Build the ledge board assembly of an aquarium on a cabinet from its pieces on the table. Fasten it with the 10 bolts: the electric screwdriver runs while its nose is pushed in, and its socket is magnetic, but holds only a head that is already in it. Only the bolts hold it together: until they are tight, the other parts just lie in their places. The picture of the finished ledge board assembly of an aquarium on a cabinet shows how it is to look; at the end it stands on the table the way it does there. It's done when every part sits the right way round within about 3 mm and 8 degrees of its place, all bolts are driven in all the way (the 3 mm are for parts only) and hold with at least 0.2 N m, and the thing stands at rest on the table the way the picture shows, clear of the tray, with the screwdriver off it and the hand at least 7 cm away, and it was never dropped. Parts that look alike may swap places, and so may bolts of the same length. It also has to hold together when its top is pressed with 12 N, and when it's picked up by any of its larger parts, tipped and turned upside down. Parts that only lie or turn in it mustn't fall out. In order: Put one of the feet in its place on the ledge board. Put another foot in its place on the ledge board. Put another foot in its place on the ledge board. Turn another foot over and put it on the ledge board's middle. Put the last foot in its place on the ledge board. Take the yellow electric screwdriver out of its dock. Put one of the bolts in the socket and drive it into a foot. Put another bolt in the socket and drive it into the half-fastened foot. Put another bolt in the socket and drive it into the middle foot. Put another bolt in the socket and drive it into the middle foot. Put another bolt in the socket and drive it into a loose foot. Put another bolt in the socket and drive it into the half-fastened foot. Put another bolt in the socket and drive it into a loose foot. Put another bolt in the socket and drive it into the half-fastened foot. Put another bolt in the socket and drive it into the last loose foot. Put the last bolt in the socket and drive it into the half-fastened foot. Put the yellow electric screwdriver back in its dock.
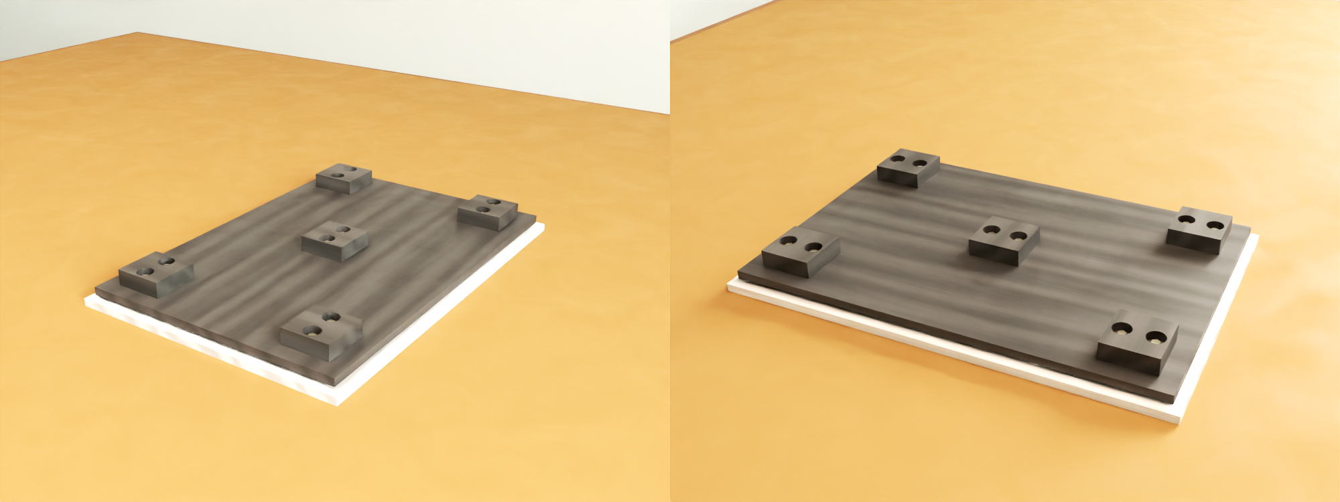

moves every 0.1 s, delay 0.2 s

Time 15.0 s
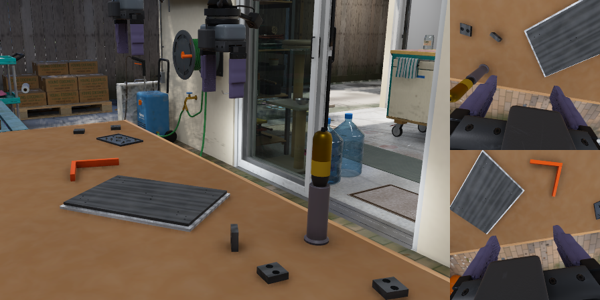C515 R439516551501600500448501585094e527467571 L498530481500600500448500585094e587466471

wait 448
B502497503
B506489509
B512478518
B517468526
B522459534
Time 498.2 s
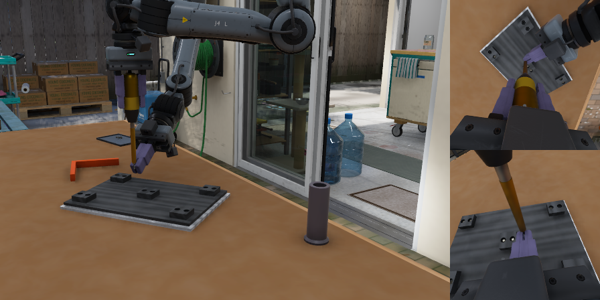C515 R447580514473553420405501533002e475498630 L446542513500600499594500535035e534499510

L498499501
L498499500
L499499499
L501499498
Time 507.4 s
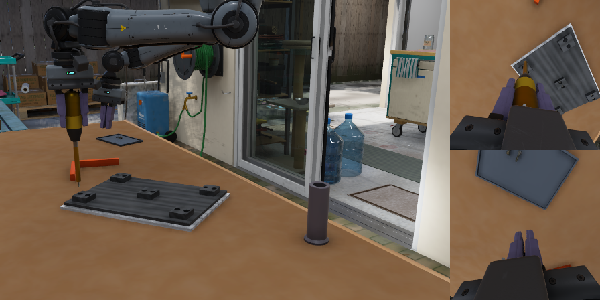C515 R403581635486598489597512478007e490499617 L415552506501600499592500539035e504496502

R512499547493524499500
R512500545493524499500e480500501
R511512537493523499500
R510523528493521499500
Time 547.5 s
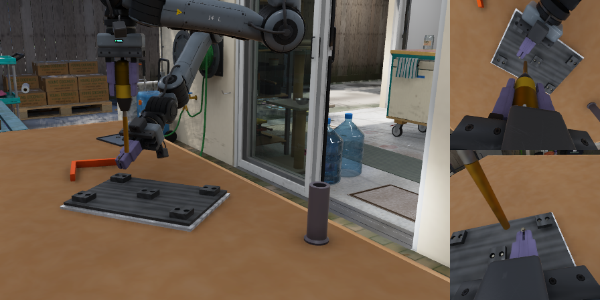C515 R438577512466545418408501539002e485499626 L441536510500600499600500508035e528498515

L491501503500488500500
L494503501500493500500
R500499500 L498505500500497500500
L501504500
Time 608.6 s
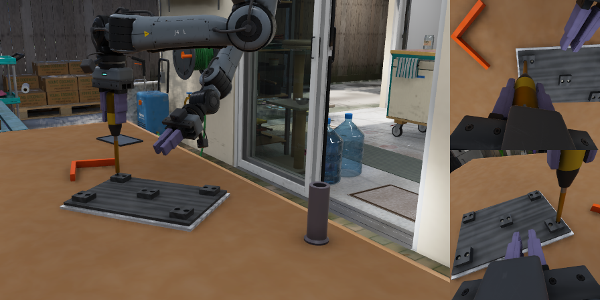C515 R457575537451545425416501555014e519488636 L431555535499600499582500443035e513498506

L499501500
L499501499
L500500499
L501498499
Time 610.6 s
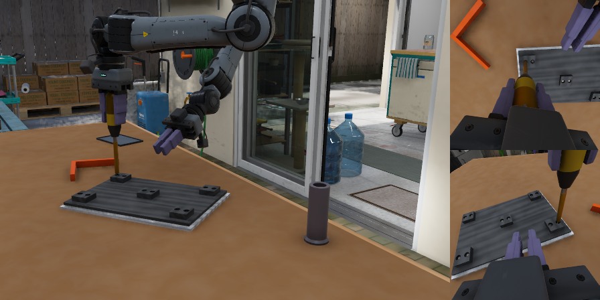C515 R457575537451545425416501555014e519488636 L430556535499600499582500443035e513498506

hold
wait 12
R498501499501500499486 L500500500
R493503496503498498500 L500501500
R487505492507496496500 L500502500
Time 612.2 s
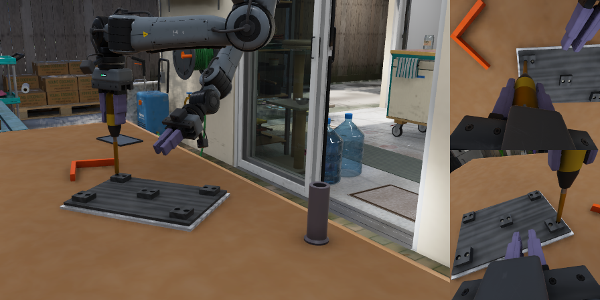C515 R457575537452546426416501555014e519488635 L430556535499600499582500443035e513498506

R480509487512493494500 L500503500
R476513484515491492500 L501503500
R477520487515492492500 L501503500
R483525492513493493500 L502504501
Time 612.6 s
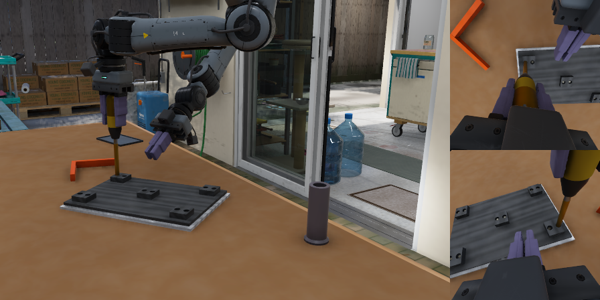C515 R449579532463561430412500547000e511493632 L430557535499600499582500443035e513498505

R493522497508495495500 L503505501
R499516500 L503505500
R502511502501499499500 L503505501
R501507501 L502505500
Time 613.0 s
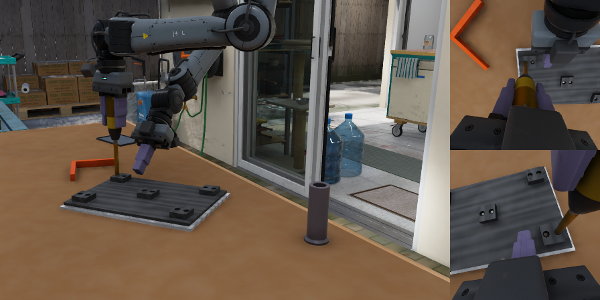C515 R445589530473572436408501540000e502496627 L430558535499600499582500443035e513498504

R500505502501500500500
R500503501 L502505500
R501502501
hold
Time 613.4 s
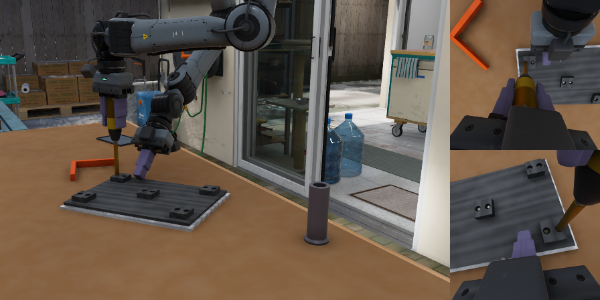C515 R445591530473572436408501540000e501497626 L430558535499600499582500443035e512498504

R500502501
R500502501 L502505501
R500502501
R500503502 L502505500
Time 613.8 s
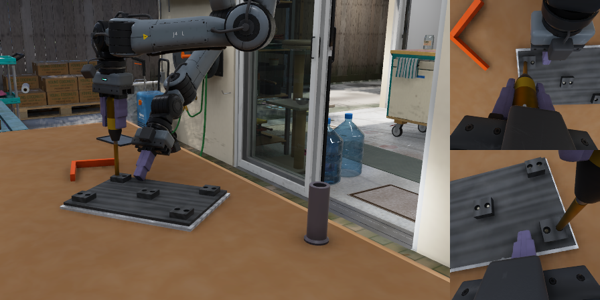C515 R445591530473572436408501540000e501497626 L430558535499600499582500443035e512498504

hold
hold
L502505500
hold
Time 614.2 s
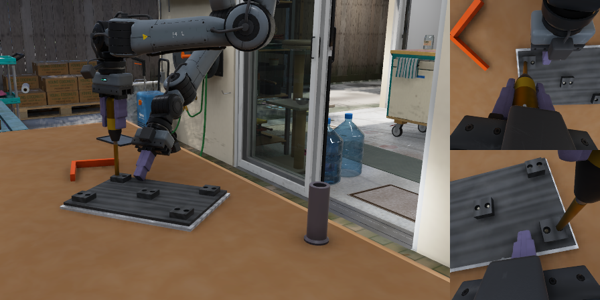C515 R445591530473572436408501540000e500497626 L430559535499600499582500443035e512498504

L503506500
hold
hold
L503506500
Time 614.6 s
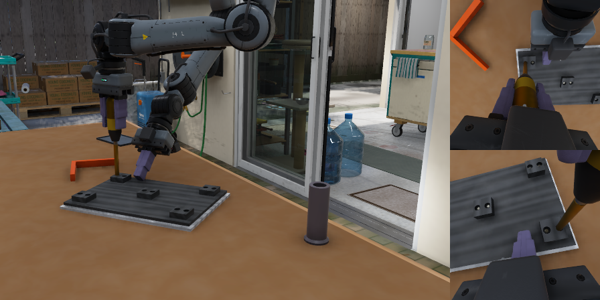C515 R445591530473572436408501540000e500497626 L430559535499600499582500443035e512498504

hold
L503506500
hold
L503507500
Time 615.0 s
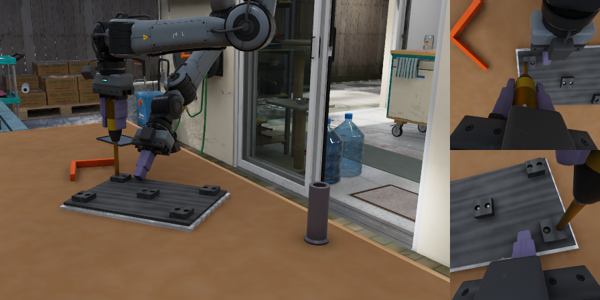C515 R445591530473572436408501540000e500497626 L430559535499600499582500443035e512498504

hold
hold
L502507500
hold
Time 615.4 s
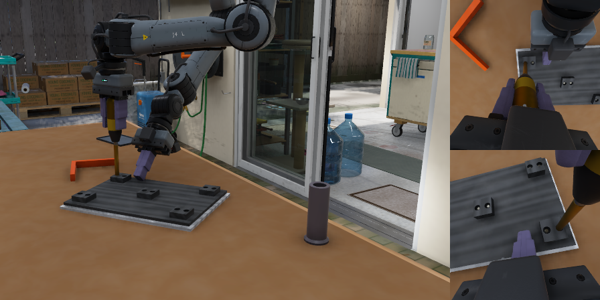C515 R445591530473572436408501540000e500497626 L430559535499600499582500443035e512498504

hold
hold
hold
hold
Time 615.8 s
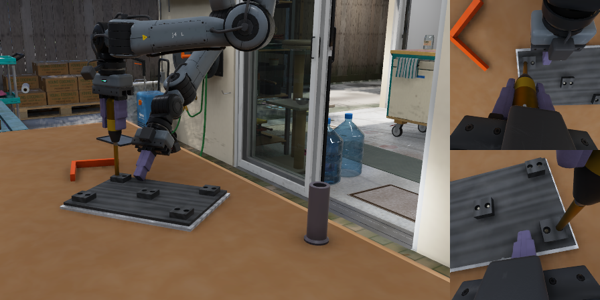C515 R445591530473572436408501540000e500497626 L430559535499600499582500443035e512498504

hold
hold
hold
hold
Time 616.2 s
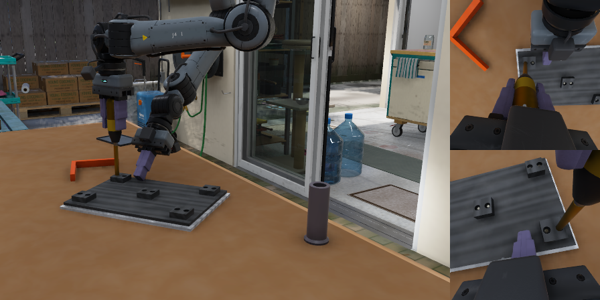C515 R445591530473572436408501540000e500497626 L430559535499600499582500443035e512498504

hold
hold
hold
hold
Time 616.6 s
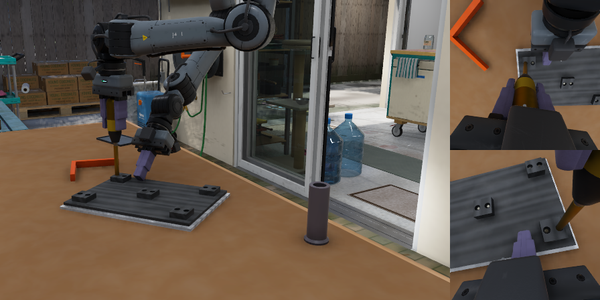C515 R445591530473572436408501540000e500497626 L430559535499600499582500443035e512498504

hold
hold
hold
hold
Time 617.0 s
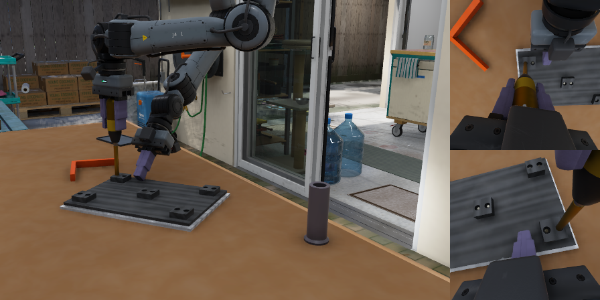C515 R445591530473572436408501540000e500497626 L430559535499600499582500443035e512498504

hold
hold
hold
hold
hold
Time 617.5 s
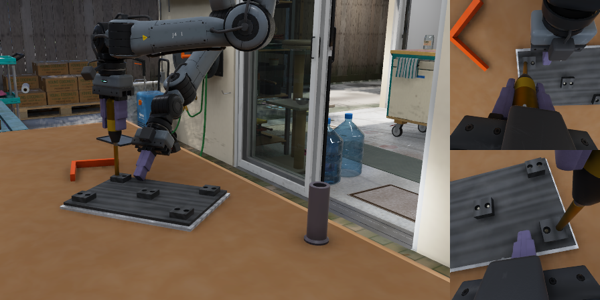C515 R445591530473572436408501540000e500497626 L430559535499600499582500443035e512498504

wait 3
L502505500
L501501500
L500498500
L501495500
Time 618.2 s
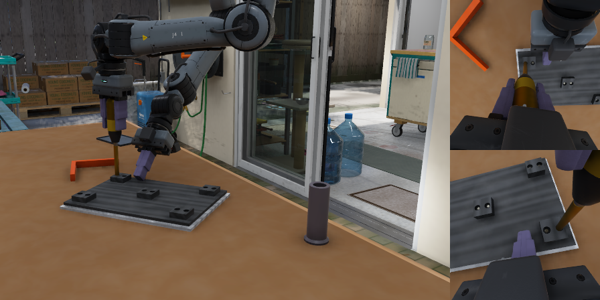C515 R445591530473572436408501540000e500497626 L430559535499600499582500443035e512498504

L501493501
L500487501
R500501502 L499482501
R500494502 L500477499
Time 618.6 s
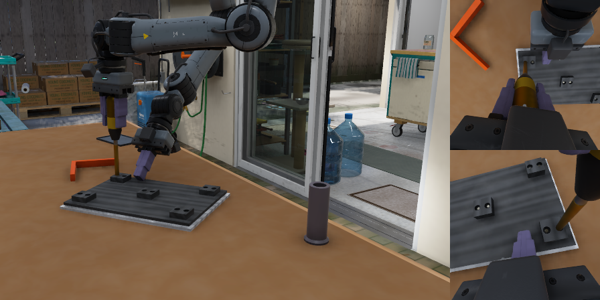C515 R445591530473572436408501540000e500497626 L430556535499600499582500443035e513498506

R500484503500500500540 L500473498
R503473507500500500540 L499477500
R506464513500500500540 L499484500
R509461520500500500540e523486528 L500492500
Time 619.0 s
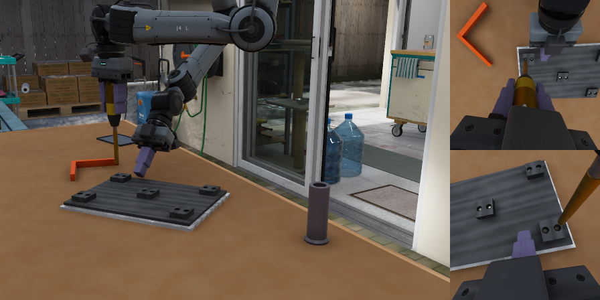C515 R445586532473572436408501540000e504495630 L430546535499600499582500443035e514498513

R510460525500500500540
R510462524500500500537
R507466522 L499499500
R505474515
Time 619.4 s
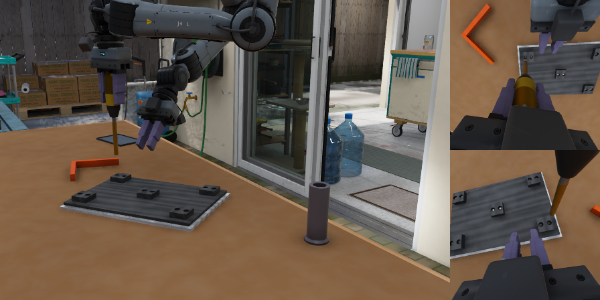C515 R449569541473573437408501540035e513488644 L430543535499600499582500443035e515498514

R504483509
R502492504
hold
hold
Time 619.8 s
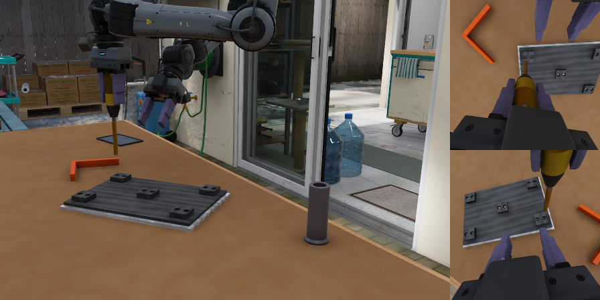C515 R452558547473573437408501540050e516484650 L430543535499600499582500443035e514498514

hold
hold
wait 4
B497495507
B492486519
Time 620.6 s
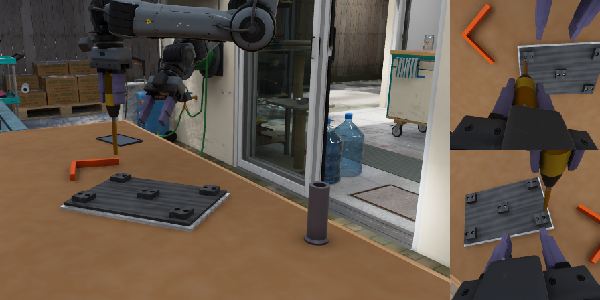C515 R452559547473573437408501540050e516484650 L430543535499600499582500443035e514498514

B485475533
B480465545
B476457556
B473451564
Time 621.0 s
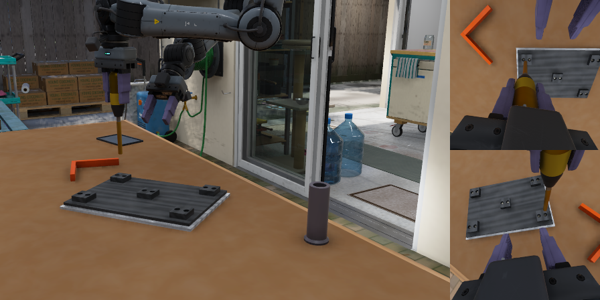C515 R455559553479572434405501531050e510484661 L435543538499600499587500451035e521497526

B471447569
B470445571
B471446570
B473449566
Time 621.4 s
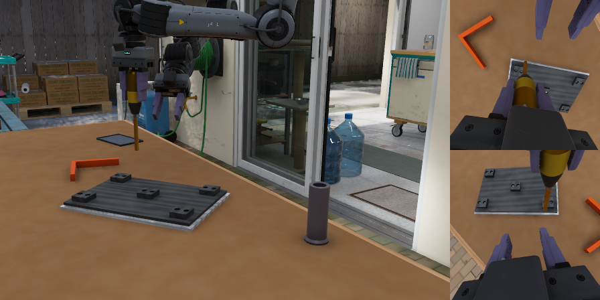C515 R461559570495573431400501508050e491484685 L445543551500600499596500473035e530498555

B475455559
B479462550
B484471539
B489481526
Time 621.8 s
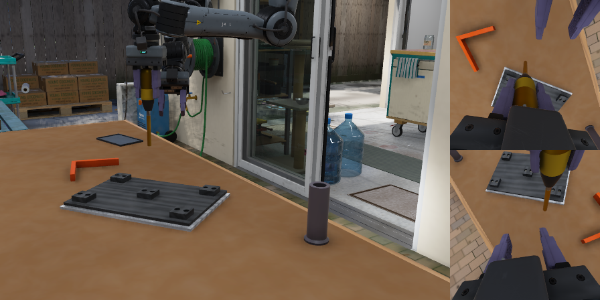C515 R462559581506573432400501492050e471484702 L449544560500600499599500488035e533498581

B495492512
hold
hold
hold
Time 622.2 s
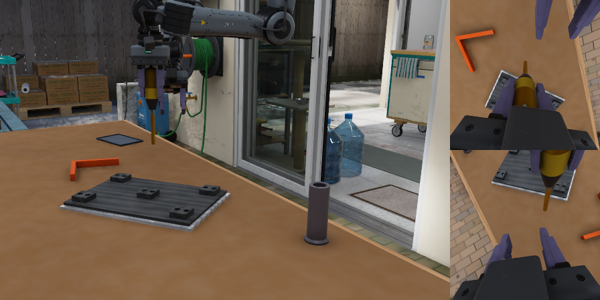C515 R462559584510572432401501487050e465484705 L450543562500600499600500493035e533498588

hold
hold
hold
hold
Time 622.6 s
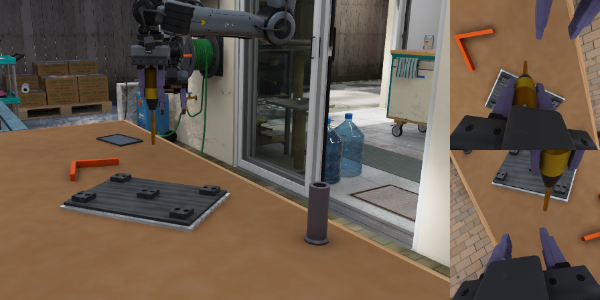C515 R462559584510573432401501487050e465484705 L450543562500600499600500493035e533498587

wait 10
L502499498500499500500
L507497492500496500500
L514495483500493500500
L523493474500489500500
L530492467500486500500
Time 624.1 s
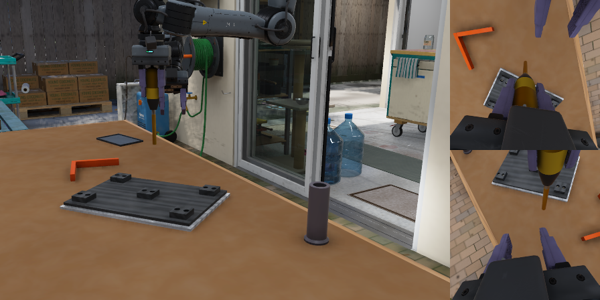C515 R462559584510573432401501487050e465484705 L453542558500600499600500499035e535498589

L534493464500484499500
L536494462500483499500
L537494461499483500500
L537494461499483500500
